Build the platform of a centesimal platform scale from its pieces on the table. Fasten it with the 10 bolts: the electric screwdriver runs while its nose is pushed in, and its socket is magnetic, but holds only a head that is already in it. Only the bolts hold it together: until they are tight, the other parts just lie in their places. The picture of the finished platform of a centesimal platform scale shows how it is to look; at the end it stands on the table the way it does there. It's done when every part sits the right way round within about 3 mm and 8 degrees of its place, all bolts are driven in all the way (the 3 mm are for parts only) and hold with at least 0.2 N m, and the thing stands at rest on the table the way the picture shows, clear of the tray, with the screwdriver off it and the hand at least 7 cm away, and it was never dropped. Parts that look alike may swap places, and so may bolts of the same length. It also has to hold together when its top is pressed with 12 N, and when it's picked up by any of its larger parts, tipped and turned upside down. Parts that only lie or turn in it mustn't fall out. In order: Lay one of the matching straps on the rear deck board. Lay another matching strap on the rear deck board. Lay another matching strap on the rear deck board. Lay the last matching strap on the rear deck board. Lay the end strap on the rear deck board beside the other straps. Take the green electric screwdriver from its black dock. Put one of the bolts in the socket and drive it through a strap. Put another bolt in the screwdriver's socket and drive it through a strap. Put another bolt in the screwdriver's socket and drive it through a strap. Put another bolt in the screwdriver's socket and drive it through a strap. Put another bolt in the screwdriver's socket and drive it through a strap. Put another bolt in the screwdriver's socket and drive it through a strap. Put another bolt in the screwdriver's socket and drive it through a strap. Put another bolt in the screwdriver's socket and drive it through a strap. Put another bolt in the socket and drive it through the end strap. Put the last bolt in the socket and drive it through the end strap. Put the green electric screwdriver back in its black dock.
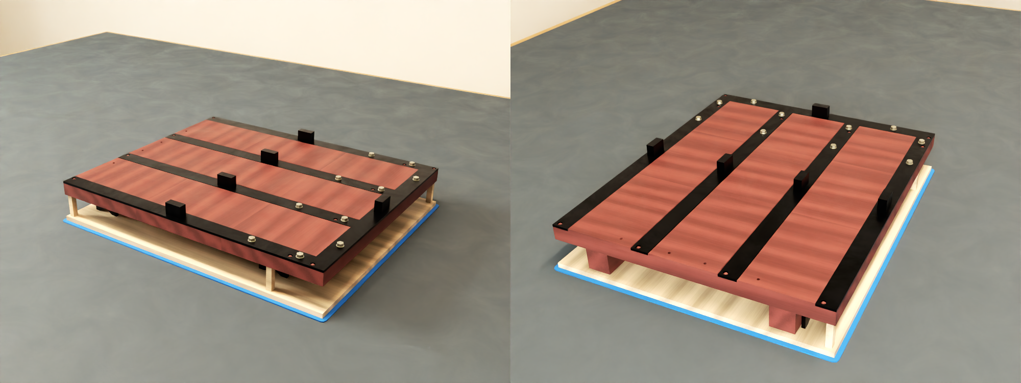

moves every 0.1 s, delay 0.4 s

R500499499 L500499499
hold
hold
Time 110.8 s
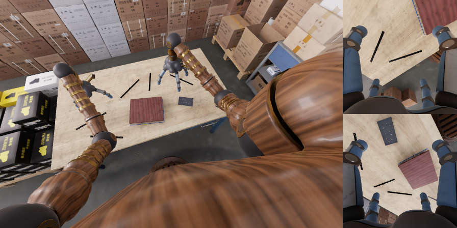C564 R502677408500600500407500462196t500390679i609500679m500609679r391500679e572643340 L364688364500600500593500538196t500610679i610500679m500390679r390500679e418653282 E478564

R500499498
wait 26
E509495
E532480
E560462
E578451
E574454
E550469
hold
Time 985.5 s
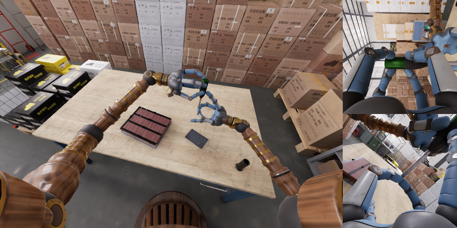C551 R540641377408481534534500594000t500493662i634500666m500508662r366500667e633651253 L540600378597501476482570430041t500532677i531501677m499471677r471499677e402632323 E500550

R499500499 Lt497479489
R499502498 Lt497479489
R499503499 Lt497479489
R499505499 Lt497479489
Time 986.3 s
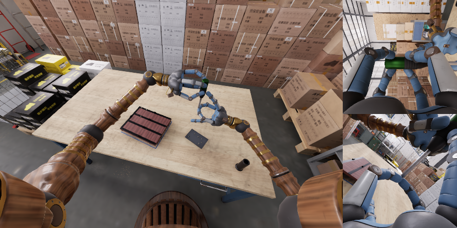C551 R540642377408481534534500594000t500493662i634500666m500508662r366500667e632652253 L540600378597501476482570431041t500532677i531501677m499471677r471499677e402632323 E500550

Lt497479489
Lt497479489
Lt497479489
Lt497479489
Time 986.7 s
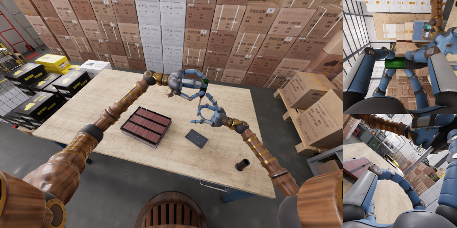C551 R540644377408481534534500594000t500493662i634500666m500508662r366500667e631653253 L540600378597501476482570431041t500532677i531501677m499471677r471499677e402632323 E500550

Lt497479489
Lt497479489
Lt497479489
Lt497479489
Lt497479489
Lt497479489
Lt497479489
Lt497479489
Lt497479489
Lt497479489
Lt497479489
Lt497479489
Lt497479489
Lt497479489
Lt497479489
Lt497479489
Lt497479489
Lt497479489
Lt497479489
Lt497479489
Lt497479489
Lt497479489
Lt497479489
Lt497479489
Lt497479489
Lt497479489
Lt497479489
Lt497479489
Lt497479489
Lt497479489
Lt497479489
Lt497479489
Lt497479489
Lt497479489
Lt497479489
Lt497479489
Lt497479489
Lt497479489
Lt497479489
Lt497479489
Lt497479489
Lt497479489
Lt497479489
Lt497479489
Lt497479489
Lt497479489
Lt497479489
Lt497479489
Lt497479489
Lt497479489
Lt497479489
Lt497479489
Lt497479489
Lt497479489
Lt497479489
Lt497479489
Lt497479489
Lt497479489
Lt497479489
R502500498 L497496499t497479489
R510500495 L490491502500499500500t497479489
R517495492499500497500 L483482504500498500500t497479489
R516480491495499488500e530474497 L482471504501498500500t497479489
R506470490493499480500e541460503 L487464502501498500500t497479489e489483508
R488478488492500476500e540454510 L493465500500498499500t497479489
R474493486491500475500e535453520 L497470499500498499500t497479489
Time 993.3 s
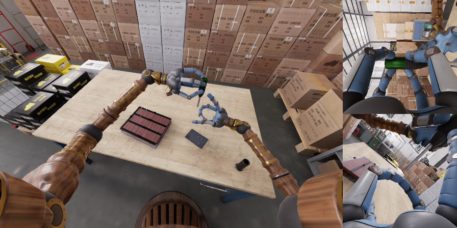C551 R544644376408483534534500594000t500493662i634500666m500508662r366500667e633651250 L536596379598501478483570430041t500532677i531501677m499471677r471499677e399631323 E500550

R478512491491500476500e528456527 L499477499t497479489
R489527496492500477500m499498499 L499483500500499500500t497479489
R496533499492500479500 L499491499t497479489
R498534499493500480500 Lt497479489
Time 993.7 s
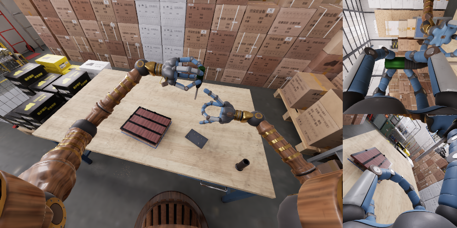C551 R542637372407514533534500594000t500493662i634500666m500508662r366500667e647637252 L533583380598501481485570430041t500532677i531501677m499471677r471499677e396625326 E500550

R499533499493500481500t500501500m500498498 L499498498500500499500t497479489
R498532498493500481500 Lt497479489
R497532498493500480500 Lt497479489
R496532499493500480500 L498499499t497479489
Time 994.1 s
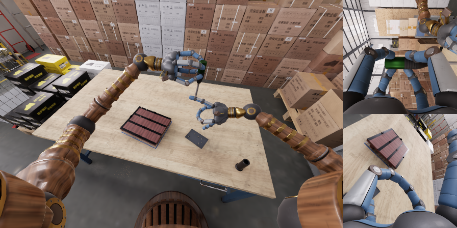C551 R539650371417548529534500594000t500493662i634500666m500507662r366500667e658616264 L533578380598502482486570430041t500532677i531501677m499471677r471499677e395621328 E500550

R497532499494500481500 Lt497479489
R497533499494500481500e481480547 Lt497479489
R498533499493501480500 Lt497479489
R499534499493501480500 Lt497479489
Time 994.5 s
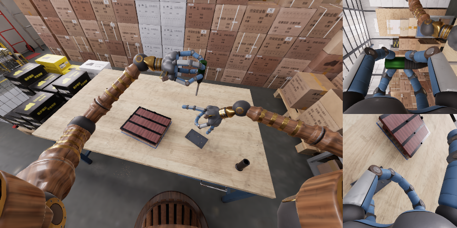C551 R539666370435572523534501594000t500493662i634500666m500508662r366500667e660599281 L533577380598501482486570430041t500532677i531501677m499471677r471499677e395621327 E500550

R498534499493500481500e467492547 Lt497479489
R498533499493500481500 Lt497479489
R497531500494500480500 Lt497479489
R497531500494500481500 Lt497479489
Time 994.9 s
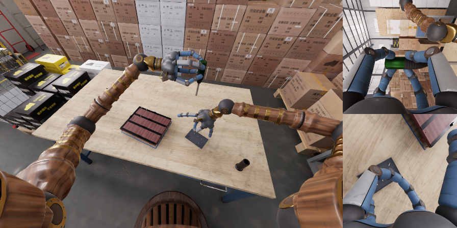C551 R539682370458590515534500594000t500493662i634500666m500508662r366500667e652590300 L533578380598501482486570430041t500532677i531501677m499471677r471499677e395621327 E500550

R498528500495500484500e460504535 Lt497479489
R499524499496500488500 Lt497479489
R499517499 Lt497479489
R499510498499500498500 Lt497479489
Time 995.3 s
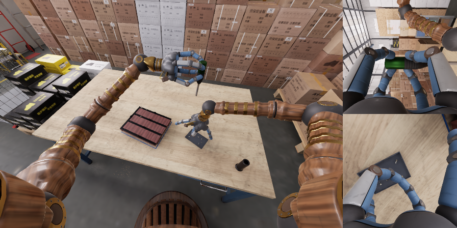C551 R539700370489599504534500594000t500493662i634500666m500508662r366500667e633589323 L533578380598501482486570430041t500532677i531501677m499471677r471499677e395622327 E500550

R500504498 Lt497479489
Rm500498499 Lt497479489
Rm500499500 Lt497479489
Rt500499500m500501500 Lt497479489
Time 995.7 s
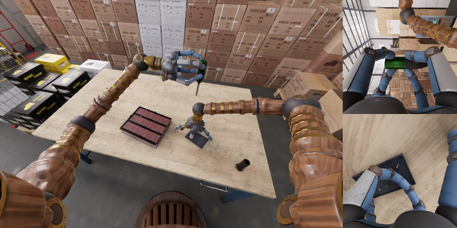C551 R540707370500600500535500594000t500493663i634500666m500508662r366500667e625590329 L533577380598501482486570430041t500532677i531501677m499471677r471499677e396621327 E500550

Rt500498500m500502500 Lt497479489
Rt500497500m500503500 Lt497479489
Rt500494500i504500497m500506500r496500497 Lt497479489
Ri508500494r492500494 Lt497479489
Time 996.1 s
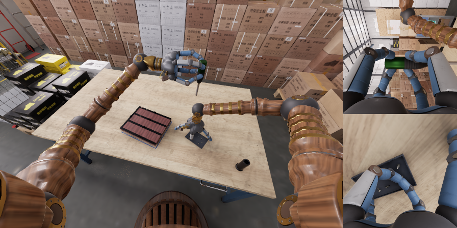C551 R540708370500600500534500594000t500493662i634500666m500508663r366500667e624591330 L533577380598501482486570430041t500532677i531501677m499471677r471499677e395621327 E500550

Rt500496500i509500494r491500493 Lt497479489
Ri507500495m500502501r493500494 Lt497479489
Ri504500497r496500496 Lt497479489
Ri502500498r497500498 Lt497479489
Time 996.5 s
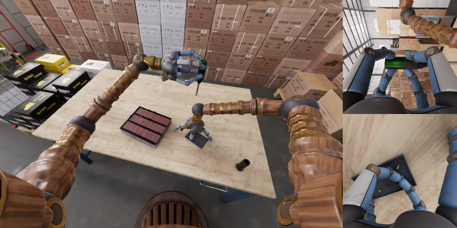C551 R540708370500600500534500594006t500487662i638500664m500513662r362500664e624591330 L533577380598501482486570430041t500532677i531501677m499471677r471499677e395621327 E500550

R499495499 Lt497479489
R500489499 Lt497479489
R503483498i503500497e503488500 Lt497479489
R506480496 Lt497479489
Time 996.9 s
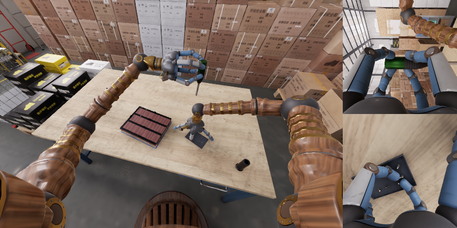C551 R540708370500600500534500594010t500486662i645500658m500514663r356500659e624591330 L533577380598501482486570430041t500532677i531501677m499471677r471499677e395621327 E500550

R506482496 Lt497479489
R505488497 Lt497479489
R502493498 Lt497479489
Ri504500496 Lt497479489
